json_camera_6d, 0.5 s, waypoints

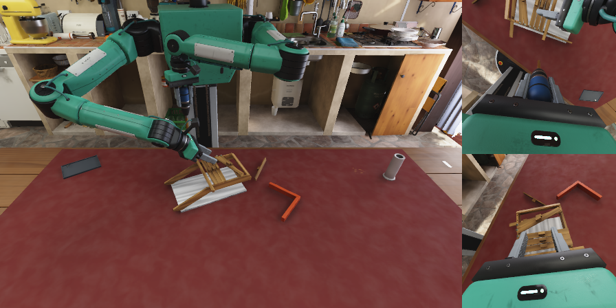R -77 8 908, 69 36 63, 39 54 -74, 51. L -176 -198 928, -1 80 59, -85 30 -43, 36. Base. Camera 700, 1 -80 -60
{"right": {"position": [-0.077, 0.008, 0.908], "rotation": [0.608, -0.759, -0.234, 0.392, 0.543, -0.742], "gripper": 0.051}, "left": {"position": [-0.176, -0.198, 0.928], "rotation": [0.524, 0.511, -0.682, -0.852, 0.304, -0.426], "gripper": 0.036}, "base": [0.000, 0.000, 0.000]}

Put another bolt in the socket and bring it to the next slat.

{"right": {"position": [-0.077, 0.008, 0.907], "rotation": [0.620, -0.750, -0.229, 0.393, 0.550, -0.737], "gripper": 0.051}, "left": {"position": [-0.191, -0.202, 0.932], "rotation": [0.514, 0.513, -0.687, -0.857, 0.299, -0.419], "gripper": 0.000}, "base": [0.000, 0.000, 0.001]}
